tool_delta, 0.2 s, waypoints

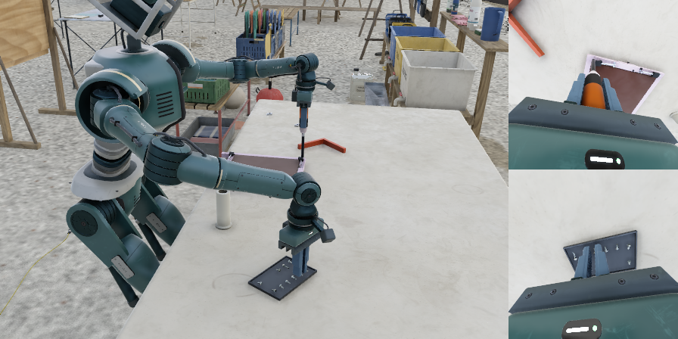R 112 699 996, 0 100 0, -67 0 -74, 8. L 177 574 1687, 0 100 0, -17 0 -99, 30. Base. Camera 738, 0 41 91, 100 -1 0

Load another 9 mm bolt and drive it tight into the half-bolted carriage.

R500500500500500500501 L501500500500500500470 B500500500
